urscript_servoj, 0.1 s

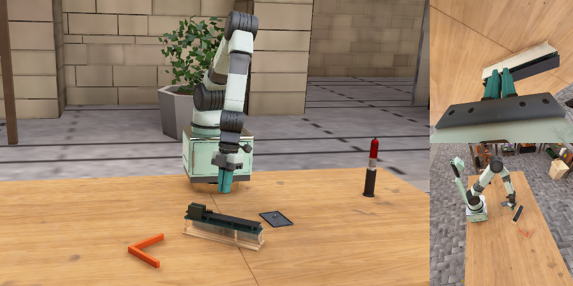R joints -14 36 -17 126 18 14 33, 400 -59 144, 9 -10 -99, 77 64 1, 10. Camera 1820 -398 693, -94 20 -26, 20 98 3
servoj([-0.2391, 0.6294, -0.3043, 2.2038, 0.3115, 0.2490, 0.5726])
rq_move(228)

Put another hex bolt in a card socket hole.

servoj([-0.3149, 0.6250, -0.3118, 2.2469, 0.2591, 0.1475, 0.5358])
